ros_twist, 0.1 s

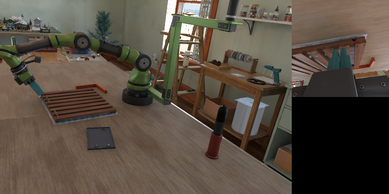R 479 -91 56, -54 -3 -84, 6 -100 0, 6. Camera 584 1042 476, -49 -80 -36, -87 48 11

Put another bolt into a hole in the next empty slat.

twist: {linear: {x: 0.001, y: -0.001, z: -0.005}, angular: {x: 0.00, y: 0.00, z: 0.00}}
gripper: {position: 0.000}
